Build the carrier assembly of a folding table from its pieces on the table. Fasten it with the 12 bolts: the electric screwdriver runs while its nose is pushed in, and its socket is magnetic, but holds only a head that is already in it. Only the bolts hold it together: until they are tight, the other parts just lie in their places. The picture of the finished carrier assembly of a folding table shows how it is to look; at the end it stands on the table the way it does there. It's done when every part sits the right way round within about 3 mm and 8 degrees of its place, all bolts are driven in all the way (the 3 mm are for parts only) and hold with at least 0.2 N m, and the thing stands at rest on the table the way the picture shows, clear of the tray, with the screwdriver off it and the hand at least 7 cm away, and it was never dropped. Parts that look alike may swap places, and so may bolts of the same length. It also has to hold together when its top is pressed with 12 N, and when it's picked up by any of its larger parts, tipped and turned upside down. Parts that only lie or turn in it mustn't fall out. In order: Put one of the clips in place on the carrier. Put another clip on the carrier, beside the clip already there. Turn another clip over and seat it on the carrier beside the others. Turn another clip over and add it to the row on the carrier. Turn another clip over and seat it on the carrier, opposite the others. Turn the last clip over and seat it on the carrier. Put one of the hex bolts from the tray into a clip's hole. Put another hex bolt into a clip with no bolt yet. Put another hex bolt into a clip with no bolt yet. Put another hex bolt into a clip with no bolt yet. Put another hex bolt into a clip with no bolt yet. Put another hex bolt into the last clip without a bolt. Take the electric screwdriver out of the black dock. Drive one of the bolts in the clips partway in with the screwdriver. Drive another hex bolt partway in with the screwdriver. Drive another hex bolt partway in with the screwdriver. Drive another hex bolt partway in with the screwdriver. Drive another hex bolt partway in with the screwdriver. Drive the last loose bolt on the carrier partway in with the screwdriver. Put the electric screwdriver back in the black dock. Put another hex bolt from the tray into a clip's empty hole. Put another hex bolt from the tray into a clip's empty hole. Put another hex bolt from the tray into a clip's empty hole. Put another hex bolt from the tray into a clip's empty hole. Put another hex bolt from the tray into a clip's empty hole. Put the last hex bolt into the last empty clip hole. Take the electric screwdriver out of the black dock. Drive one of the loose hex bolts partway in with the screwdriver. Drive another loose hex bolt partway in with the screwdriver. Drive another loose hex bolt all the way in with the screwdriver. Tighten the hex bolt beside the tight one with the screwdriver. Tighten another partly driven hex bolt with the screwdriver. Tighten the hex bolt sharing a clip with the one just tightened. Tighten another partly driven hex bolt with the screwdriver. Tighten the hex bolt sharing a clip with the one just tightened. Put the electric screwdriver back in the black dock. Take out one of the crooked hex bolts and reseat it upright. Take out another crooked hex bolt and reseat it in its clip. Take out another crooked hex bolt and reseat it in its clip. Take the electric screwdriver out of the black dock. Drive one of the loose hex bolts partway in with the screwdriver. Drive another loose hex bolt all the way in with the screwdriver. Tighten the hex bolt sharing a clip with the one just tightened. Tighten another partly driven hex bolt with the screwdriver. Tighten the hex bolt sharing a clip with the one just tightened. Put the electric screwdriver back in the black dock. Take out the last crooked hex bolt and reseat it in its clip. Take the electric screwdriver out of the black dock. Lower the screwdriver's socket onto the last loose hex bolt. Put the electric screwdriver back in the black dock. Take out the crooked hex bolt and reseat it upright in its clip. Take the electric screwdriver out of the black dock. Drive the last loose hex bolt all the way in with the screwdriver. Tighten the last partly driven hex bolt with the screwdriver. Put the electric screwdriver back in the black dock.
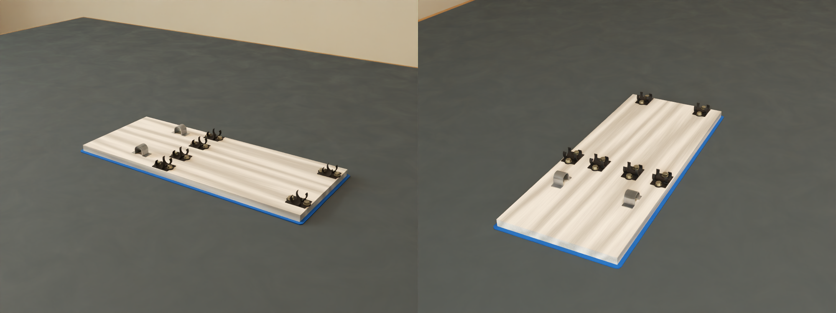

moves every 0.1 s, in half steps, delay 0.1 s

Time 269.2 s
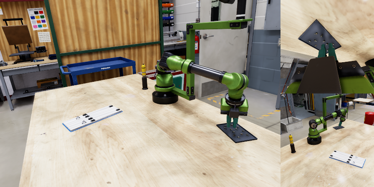C520 R587610432518593532412500548012e524544470

R489508491518576484500
R487508489517574483500
R487508489514568482500
R489506491510558483500
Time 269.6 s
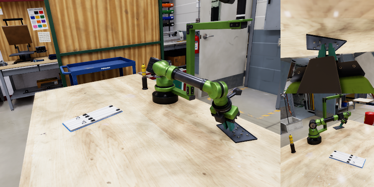C520 R584612430545586526449500586012e508548472

R491504494506542488500
R496502498503524493500
hold
R500500500
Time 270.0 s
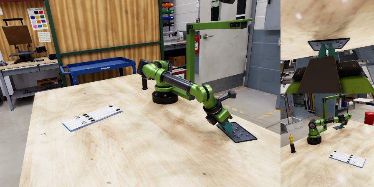C520 R583612429554582518468500595012e500549474

R499500498500500500500
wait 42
R501500502500500497500
R504500502503500493500
R507500503505500486500
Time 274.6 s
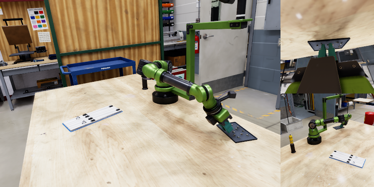C520 R583612429556581518468500595012e499550474

R510500503508500480500
R512500503510500473500
R514500505509500469500
R514500505511500467500
